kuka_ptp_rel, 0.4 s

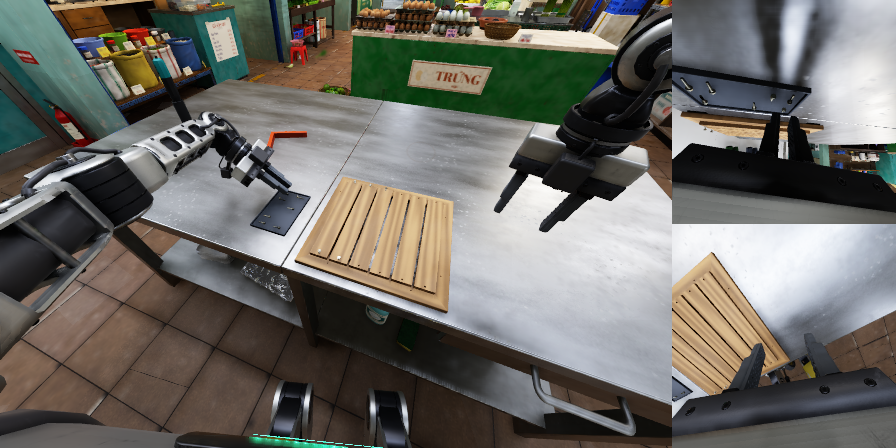R joints 85 62 -71 114 -85 105 -93, 391 -269 930, 0 0 -100, -57 -82 0, 54. L joints 73 24 -74 28 -58 86 -109, 585 178 798, -8 -73 -67, 97 -22 12, 12. Torso joints 316. Base. Head 4 48. Camera 118 6 1187, 66 5 -75, 8 -100 0

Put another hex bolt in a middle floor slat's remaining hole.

L: PTP_REL {A1 -1.10, A2 0.43, A3 -0.04, A4 4.05, A5 -0.20, A6 -2.62, A7 2.32}
